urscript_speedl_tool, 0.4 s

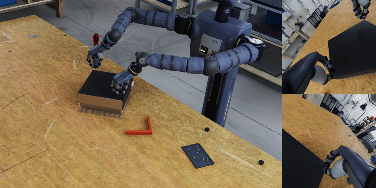R -196 992 1779, -1 100 1, -99 -1 11, 14, tips 15 31 124, 23 59 126, 6 61 125, -10 43 56, -22 42 51. L -41 995 1528, 0 100 0, 100 0 6, 14, tips 15 -32 124, 23 -62 125, 7 -61 125, -10 -43 56, -22 -42 51. Base. Camera 1152, 4 55 84, 100 -6 0

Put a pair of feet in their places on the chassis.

speedl(in_tool([0.000, 0.001, 0.006, 0.00, 0.00, 0.00]), a=5) # right
rq_move(255) # right
set_thumb([0.000, 0.000, 0.000]) # right
set_index([0.000, 0.000, 0.000]) # right
set_middle([0.000, 0.000, 0.000]) # right
set_ring([0.000, 0.000, 0.000]) # right
set_little([0.000, 0.000, 0.000]) # right
speedl(in_tool([0.000, -0.001, 0.006, 0.00, 0.00, 0.00]), a=5) # left
rq_move(254) # left
set_thumb([0.000, 0.000, 0.000]) # left
set_index([0.000, 0.000, 0.000]) # left
set_middle([0.000, 0.000, 0.000]) # left
set_ring([0.000, 0.000, 0.000]) # left
set_little([0.000, 0.000, 0.000]) # left
set_base([0.000, 0.000, 0.000])
